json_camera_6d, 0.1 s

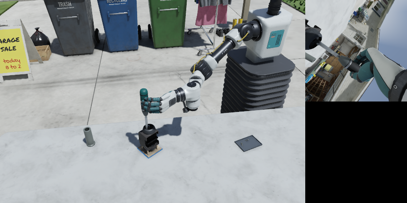R -31 11 1183, -96 -8 26, -25 60 -76, 30, tips 15 21 124, 20 66 124, 4 65 126, -12 64 122, -28 63 109. Base. Camera 1750, -6 -81 -58
{"arm": {"position": [-0.031, 0.011, 1.183], "rotation": [0.093, 0.792, 0.603, -0.253, 0.605, -0.755], "gripper": 0.030, "thumb": [0.015, 0.021, 0.124], "index": [0.020, 0.066, 0.124], "middle": [0.004, 0.065, 0.126], "ring": [-0.012, 0.064, 0.122], "little": [-0.028, 0.063, 0.109]}, "base": [0.000, 0.000, 0.000]}

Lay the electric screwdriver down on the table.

{"arm": {"position": [-0.032, 0.008, 1.180], "rotation": [0.098, 0.791, 0.604, -0.253, 0.607, -0.754], "gripper": 0.015, "thumb": [0.018, 0.055, 0.112], "index": [0.021, 0.054, 0.121], "middle": [0.005, 0.051, 0.120], "ring": [-0.012, 0.057, 0.119], "little": [-0.028, 0.063, 0.109]}, "base": [0.000, 0.000, 0.000]}
